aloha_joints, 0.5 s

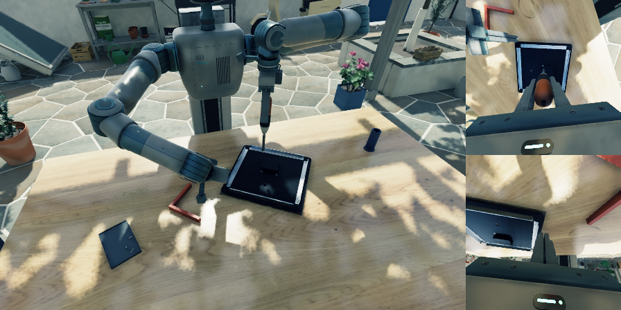R joints 87 26 -99 77 -51 87 77, 563 -79 76, -56 33 -76, -52 -86 0, 2. L joints 115 30 -95 110 -67 90 -34, 520 102 285, 0 0 -100, -92 39 0, 36. Torso joints 615. Base. Camera 1224 -180 743, -74 17 -64, 25 97 -3
[2.009, 0.526, -1.650, 1.922, -1.167, 1.579, -0.592, 0.28, 1.511, 0.457, -1.729, 1.340, -0.888, 1.515, 1.341, 0.01, 0.615, 0.000, 0.000, 0.000]

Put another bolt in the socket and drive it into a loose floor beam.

[1.981, 0.425, -1.616, 1.878, -1.182, 1.580, -0.711, 0.00, 1.401, 0.512, -1.659, 1.496, -0.748, 1.186, 1.630, 0.00, 0.615, 0.000, 0.000, 0.000]
